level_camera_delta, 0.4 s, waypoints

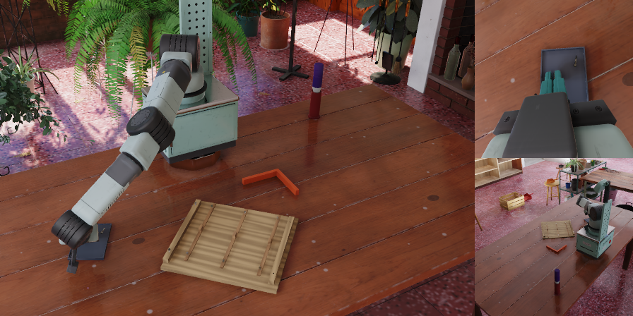R -407 1045 1234, -12 69 71, 99 0 17, 6. Camera 1068, 1 54 84, 100 -2 0

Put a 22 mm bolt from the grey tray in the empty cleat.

R532466491490492498494
